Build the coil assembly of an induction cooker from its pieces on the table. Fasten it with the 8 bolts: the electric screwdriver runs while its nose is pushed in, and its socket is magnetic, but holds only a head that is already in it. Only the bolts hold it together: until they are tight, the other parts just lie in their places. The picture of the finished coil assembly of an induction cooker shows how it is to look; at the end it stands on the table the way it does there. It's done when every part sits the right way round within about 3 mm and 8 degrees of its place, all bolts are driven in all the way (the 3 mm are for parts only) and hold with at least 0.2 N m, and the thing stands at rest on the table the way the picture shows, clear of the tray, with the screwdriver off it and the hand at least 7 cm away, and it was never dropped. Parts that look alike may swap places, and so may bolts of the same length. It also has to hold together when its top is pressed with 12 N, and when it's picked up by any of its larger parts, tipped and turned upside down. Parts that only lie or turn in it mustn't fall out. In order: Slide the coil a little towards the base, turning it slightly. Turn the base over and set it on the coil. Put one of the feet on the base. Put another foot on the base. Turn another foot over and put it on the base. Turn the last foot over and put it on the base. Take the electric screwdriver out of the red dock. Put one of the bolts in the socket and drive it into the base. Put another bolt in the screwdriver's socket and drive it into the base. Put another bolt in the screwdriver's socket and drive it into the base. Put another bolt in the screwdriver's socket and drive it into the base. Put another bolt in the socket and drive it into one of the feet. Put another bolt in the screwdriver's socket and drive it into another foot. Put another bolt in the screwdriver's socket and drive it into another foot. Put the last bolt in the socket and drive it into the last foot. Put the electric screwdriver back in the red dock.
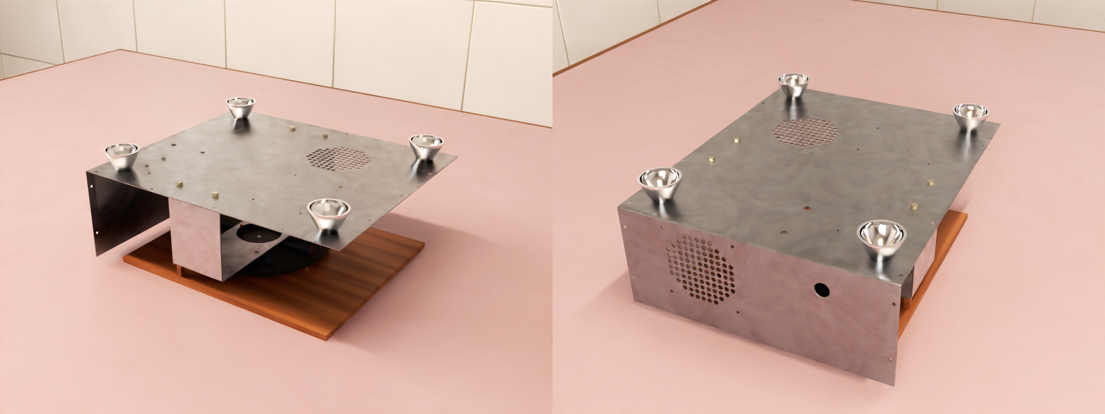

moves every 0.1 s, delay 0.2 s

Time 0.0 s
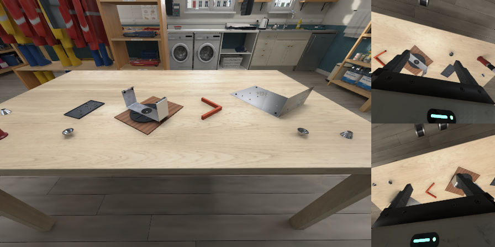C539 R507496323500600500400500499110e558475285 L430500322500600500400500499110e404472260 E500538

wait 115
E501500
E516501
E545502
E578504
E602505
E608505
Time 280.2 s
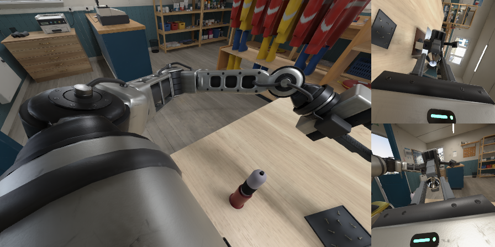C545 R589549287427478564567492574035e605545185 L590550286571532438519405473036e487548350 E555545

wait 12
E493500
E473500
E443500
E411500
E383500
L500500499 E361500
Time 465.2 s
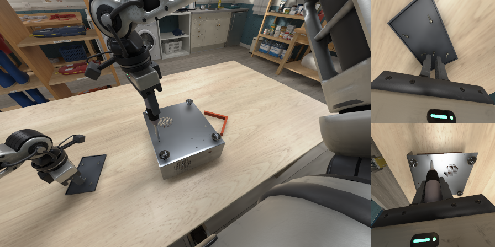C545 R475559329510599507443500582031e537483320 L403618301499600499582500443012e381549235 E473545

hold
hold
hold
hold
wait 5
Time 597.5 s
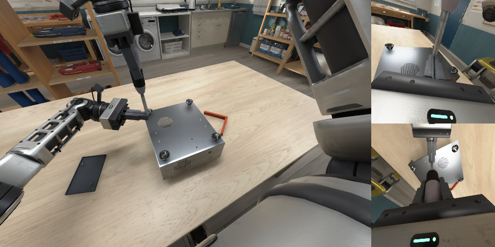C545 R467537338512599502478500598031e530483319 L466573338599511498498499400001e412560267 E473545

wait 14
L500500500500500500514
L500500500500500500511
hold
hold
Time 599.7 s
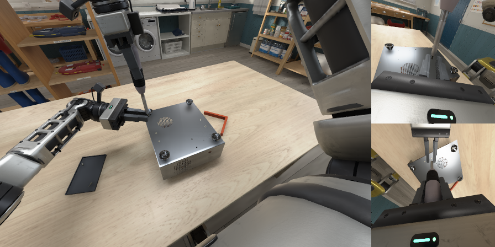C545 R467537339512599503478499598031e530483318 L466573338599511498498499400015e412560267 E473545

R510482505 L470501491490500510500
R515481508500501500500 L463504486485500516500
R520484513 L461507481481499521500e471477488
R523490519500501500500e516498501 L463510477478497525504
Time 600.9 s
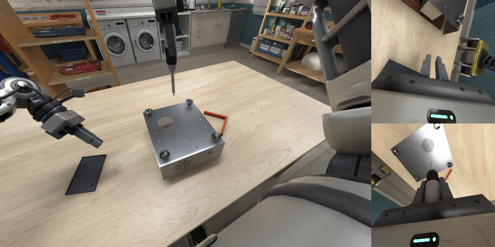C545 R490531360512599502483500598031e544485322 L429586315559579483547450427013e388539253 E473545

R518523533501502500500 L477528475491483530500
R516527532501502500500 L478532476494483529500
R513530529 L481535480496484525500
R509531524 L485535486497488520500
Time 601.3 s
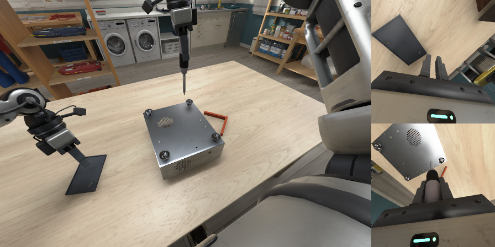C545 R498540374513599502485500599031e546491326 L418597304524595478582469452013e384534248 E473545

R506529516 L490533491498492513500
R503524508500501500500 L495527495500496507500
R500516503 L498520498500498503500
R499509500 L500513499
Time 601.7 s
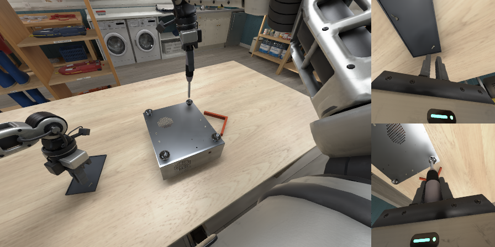C545 R503553385513599502486500599031e545499330 L411612297498597476595494470013e384537248 E473545

R500504500e503506502 L500506500
L500502500
hold
hold
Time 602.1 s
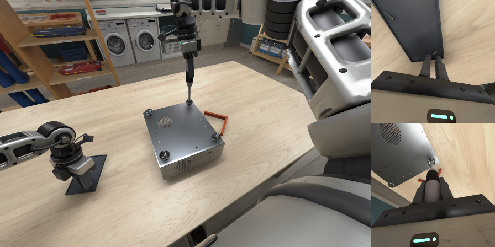C545 R503559386513599502487500599031e545503331 L411618297496597476596497472013e385540249 E473545

hold
R500499499
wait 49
R500500501
hold
R499501500
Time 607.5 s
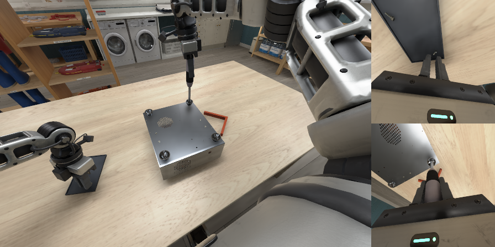C545 R503559385513599502487500599031e545503332 L411618297496597476596497472013e385540249 E473545

hold
R500501500
hold
R500500500
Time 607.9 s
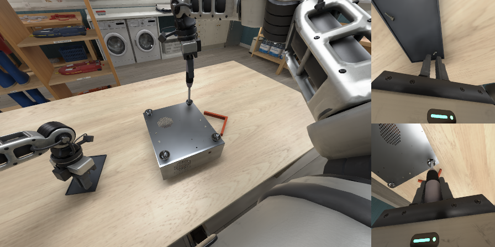C545 R503559386513599502487500599031e545503332 L411618297496597476596497472013e385540249 E473545

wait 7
R500499500
R500498500
R500497499
R500497498
R501498498
hold
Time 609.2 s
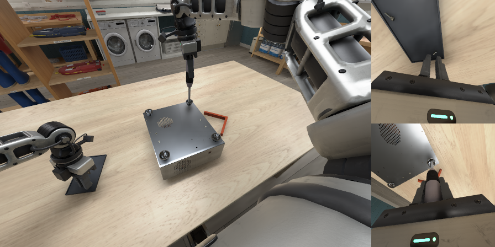C545 R503559386513599502487500599031e545503332 L411618297496597476596497472013e385540249 E473545

R500500500
R500501500
R500502500
hold
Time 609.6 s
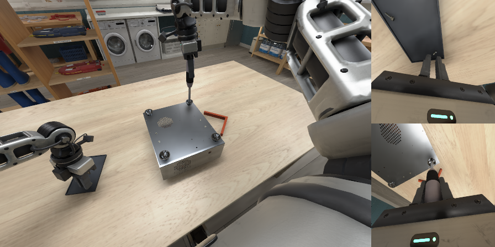C545 R503559385513599502487500599031e546503332 L411618297496597476596497472013e385540249 E473545

R500501500
hold
hold
hold
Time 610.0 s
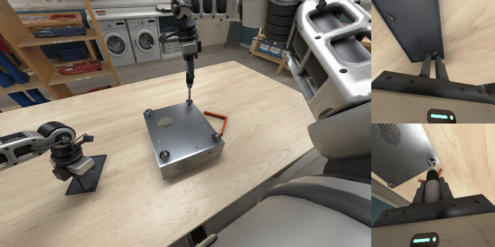C545 R503560385513599502487500599031e546503332 L411618297496597476596497472013e385540249 E473545

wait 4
R499500500
R499501500
R500501500
R500501500
hold
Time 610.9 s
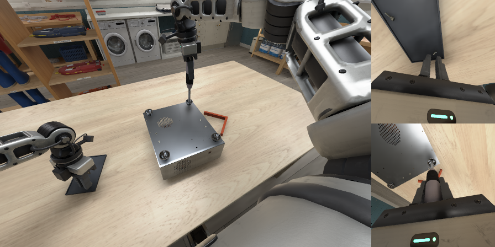C545 R503561385513599502487500599031e546504332 L411618297496597476596497472013e385540249 E473545

R500500501
R499500501
R499500500
R499500498
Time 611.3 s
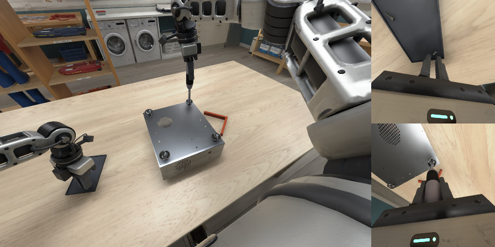C545 R503561386513599501487500599031e545504332 L411618297496597476596497472013e385540249 E473545

R501500498
R502500499
R503500500
R502500501
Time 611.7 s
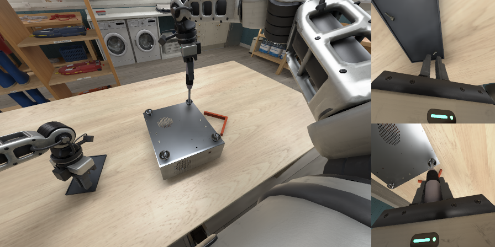C545 R503561385513599503487499599031e546504332 L411618297496597476596497472013e385540249 E473545

R501500503
R499500503
R497500502501500499500
R497500500
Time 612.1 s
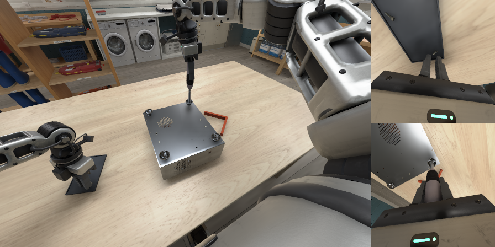C545 R504561386512599501487501599031e546504332 L411618297496597476596497472013e385540249 E473545

R498500498
R500500498
R502499498
hold
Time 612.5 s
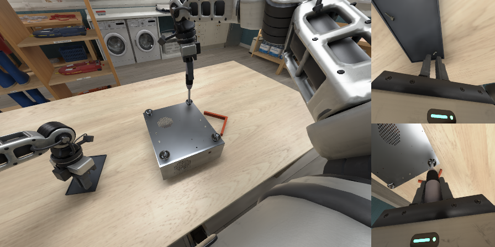C545 R503561385514599502487499599031e545504332 L411618297496597476596497472013e385540249 E473545

R501499501
hold
hold
hold
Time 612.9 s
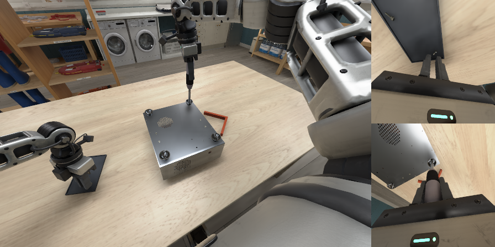C545 R503561385513599502487499599031e546504332 L411618297496597476596497472013e385540249 E473545

hold
hold
hold
hold
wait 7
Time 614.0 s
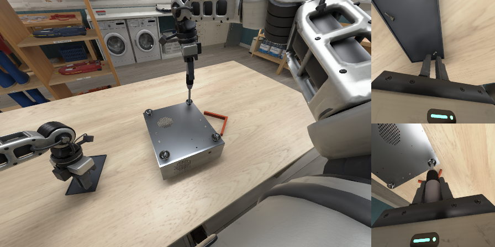C545 R503561385513599502487500599031e546504332 L411618297496597476596497472013e385540249 E473545

hold
hold
hold
hold
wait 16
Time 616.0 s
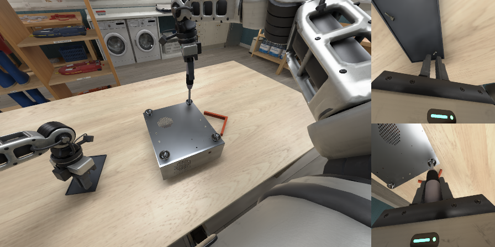C545 R503561385513599502487500599031e546504332 L411618297496597476596497472013e385540249 E473545

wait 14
R500500500
R500501500
R500503500 L500501500
R500504500 L501504500
R500506500 L501506500500501501500
L500506500
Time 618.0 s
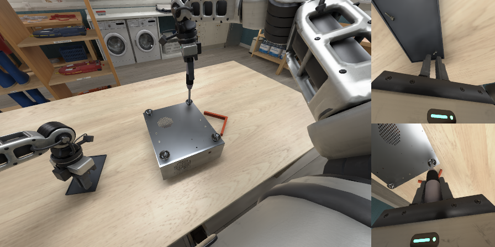C545 R503561385513599502487499599031e546504332 L411618297496597476596497472013e385540249 E473545

R500505500 L500506500500501500500
L500505500
L501503500
hold
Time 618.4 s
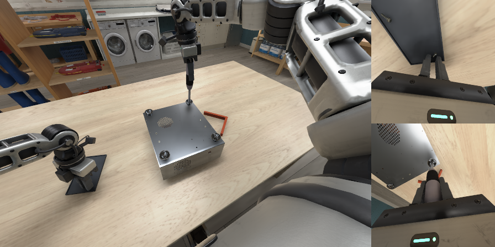C545 R503562385513599502487499599031e546504332 L411621297495597476596497471013e386541249 E473545

R500504501
L500502500500501500487
hold
L501502500
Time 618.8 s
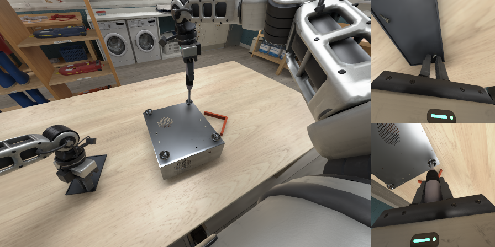C545 R503562385513599502487499599031e546504332 L411621297495597476595498470013e386541250 E473545

L501502500500500499500
hold
R500504500
hold
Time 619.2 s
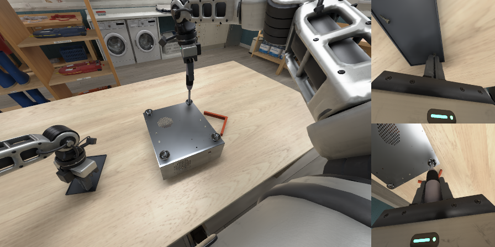C545 R503562386513599502487499599031e546504332 L411622297495597476595498470002e386541249 E473545

hold
R500504501
R500505501 L500499500
L501496500
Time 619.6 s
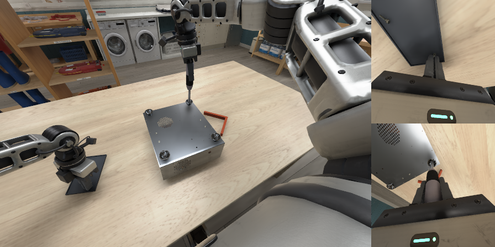C545 R503562385513599502487499599031e546504332 L411622297495597476595497470002e386541249 E473545

L500492500
L500489500
L500489500
R500505500 L500492500
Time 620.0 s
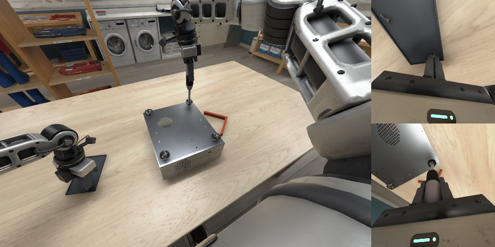C545 R503562385513599502487500599031e546505332 L411620297495597476595497470002e385540249 E473545

hold
hold
hold
hold
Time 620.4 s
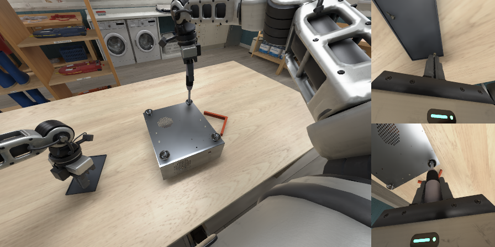C545 R503563385513599502487499599031e546505332 L411616296495597476595497470002e385539248 E473545

hold
hold
hold
hold
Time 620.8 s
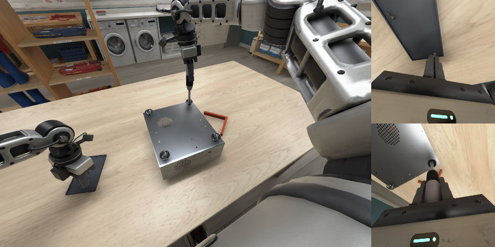C545 R503563385513599502487499599031e546505332 L411616296495597476595497470002e385539248 E473545

hold
hold
hold
hold
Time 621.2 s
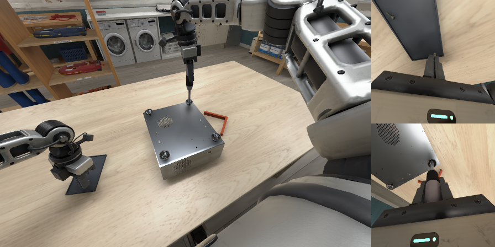C545 R503563385513599502487499599031e546505332 L411616296495597476595497470002e385539248 E473545

R500504501
hold
hold
R500504500
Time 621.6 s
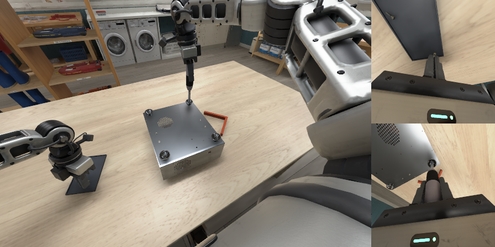C545 R503563386513599502487500599031e546505332 L411616296495597476595497470002e385539248 E473545

hold
hold
hold
hold
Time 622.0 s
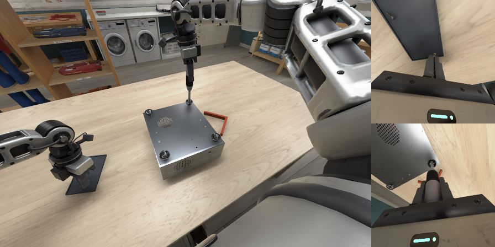C545 R503563385513599502487499599031e546505332 L411616296495597476595497470002e385539248 E473545

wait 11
R500502500
R501500500
R501499500
R500499500
R500499500
R500498500
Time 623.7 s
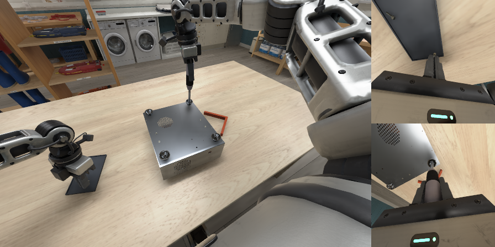C545 R503562385513599502487499599031e546504332 L411616296495597476595497470002e385539248 E473545

R500497500
R500496500
R500495500
R500494500
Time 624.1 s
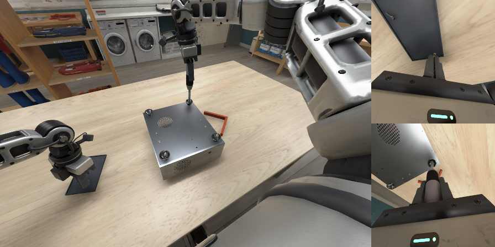C545 R503562385513599502487500599031e546504332 L411616296495597476595497470002e385539248 E473545

hold
hold
hold
hold
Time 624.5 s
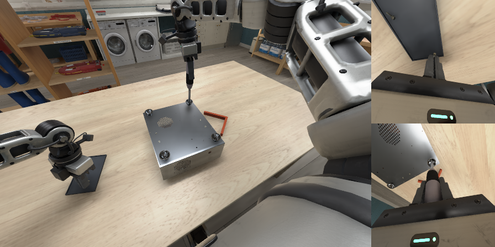C545 R503561385513599502487499599031e546504332 L411616296495597476595497470002e385539248 E473545

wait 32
R500497500 L500499500
R500494500 L500498500
R499487497500499500500 L502493500501500499500
R497479492500498500500 L504486500502501497500
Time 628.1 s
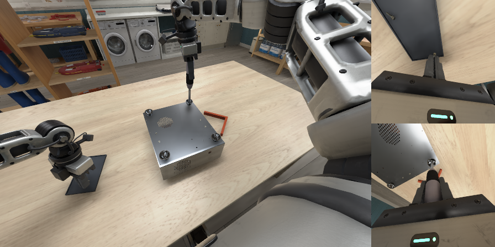C545 R503560385513599502487499599031e546504332 L411616296495597476595497470002e385539248 E473545

R493472484500496500500 L507478500505503493500
R489467475500493500500 L511470500508505489500
R486467466500491500500e507478489 L514466499510507486500
R483470459500490500500 L517465498512508484500
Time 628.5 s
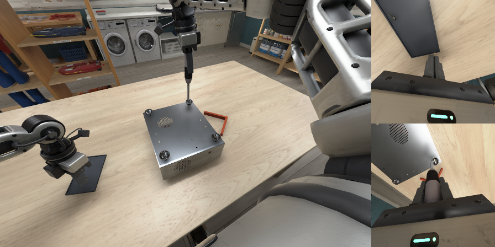C545 R501551380513599503482499598031e547500330 L414609296502598482594492466002e383536245 E473545

R480474456499489500500 L519467497514508483500
R478476454499488501500 L520470497515509483500
R477479452499488501500 L520473498516509484500
R477482452499488500500e494483489 L521476499517508484500
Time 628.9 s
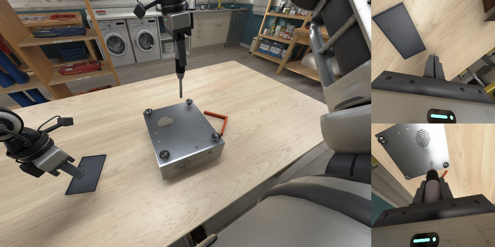C545 R493538363512599505467499594031e549491326 L421594296524597500585479452002e377533233 E473545

R476485453500488500500 L522479499517508484500
R474486452500488500500 L523480499518508485500
R474488451500488500500 L524482500520507486500e497503475
R474491451500487500500e481487489 L525484501521507486500
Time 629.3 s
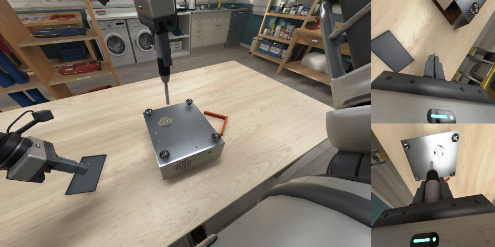C545 R483531342510599507450499587031e548484321 L431583295547586519572475436002e374534221 E473545

R474496452499487500500 L527487503522506486500
R474501453499487500500 L530491505523505486500
R476509457500488499500 L532495507522504487500
R479514463500489500500 L534499509520504489500
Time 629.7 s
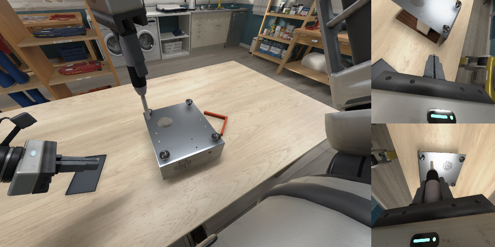C545 R471528321509599509434500575031e540479317 L442577296566565538561484422002e374536212 E473545

R484518472500491500500 L533503511516503492500
R490519483500494500500e487502497 L528506512511501495500
R494516491 L520506510506500497500
R498511497 L511504506
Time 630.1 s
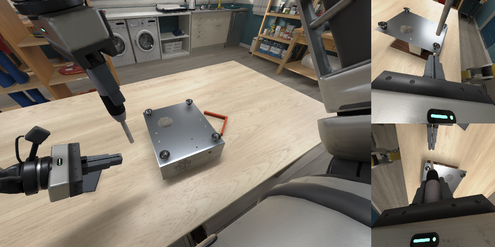C545 R463535306509599511423500564031e530478314 L456577300576543550556498417002e375544213 E473545

R500506499 L505502503
hold
hold
hold
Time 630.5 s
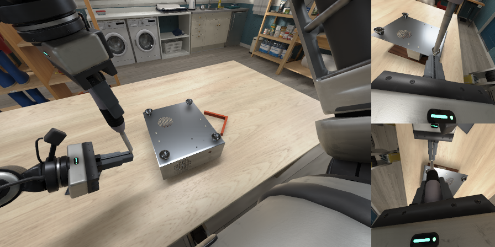C545 R462539304508599511423500563031e528479314 L461578303576539551556500417002e376548217 E473545

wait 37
R499500500
R498501499
R499502499
R500502499
R500502500
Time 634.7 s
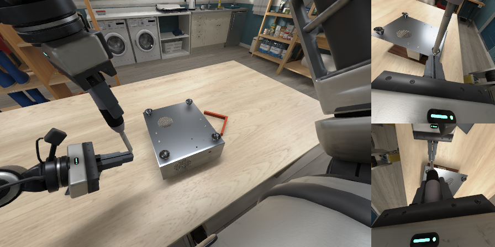C545 R462540304508599511423500563031e527479314 L461578303576540551556500417002e376548217 E473545

R499502501
hold
R500500499
R500500498
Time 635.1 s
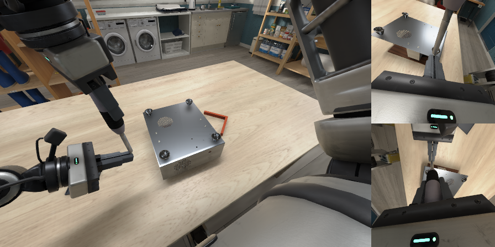C545 R462541304508599511423500563031e527480315 L461578303576540551556500417002e376548218 E473545

R500500498
R501500499
R502500500
R502500501
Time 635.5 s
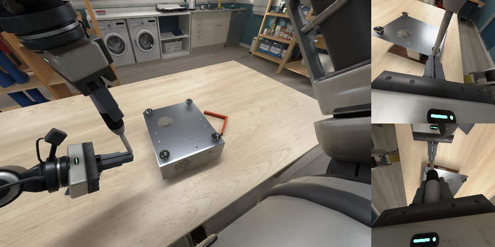C545 R462541304508599511423500563031e527480315 L461579303576540551556500417002e376548218 E473545

R501500501
R500500501
R499500500
R500500499500503500500
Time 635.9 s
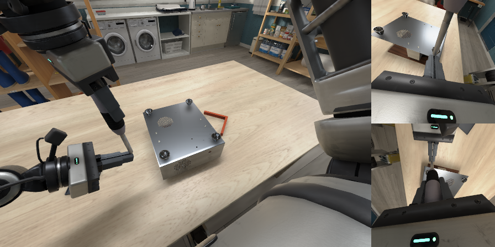C545 R462541304508599510423500563031e528480315 L461579303576540551556500417002e376548218 E473545

R500499499500511500500
R500499499500517500500
R500499499500519500500
R500499499500520500500e499494494
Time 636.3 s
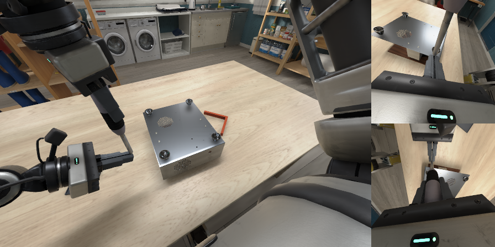C545 R462541304509599510428500569031e527479315 L461578303576540551556500417002e376548218 E473545

R500499499500520500500
R500499499500519500500
R500499499500519500500
R500499499500520500500
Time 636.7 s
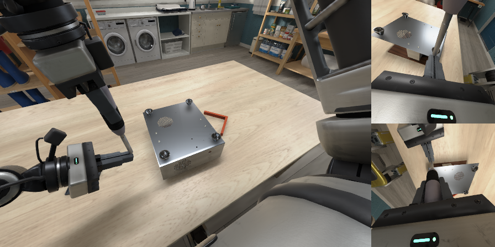C545 R462541304512599507451500587031e526478313 L461578303576540551556500417001e376548218 E473545

R500499499500520500500
R500499499500519501500
R501499499500519501500e501494495
R500499499500519500500
